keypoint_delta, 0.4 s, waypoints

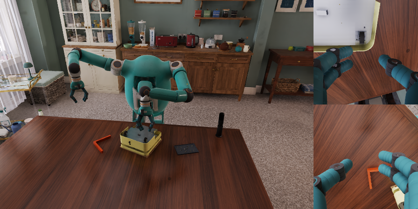R -542 649 1327, 0 100 0, 83 0 56, 40, tips 0 -29 145, 12 28 146, -12 27 147. L -65 730 1088, 1 96 -27, 88 -14 -45, 39, tips 0 29 145, 12 -28 147, -12 -27 146. Base. Camera 922, 0 46 89, 100 -1 0

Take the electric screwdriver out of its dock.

R500500500504501502496500497t500500500i500500500m500501499 L501498498501501501493501505t500500500i500500500m500500500 B500500500
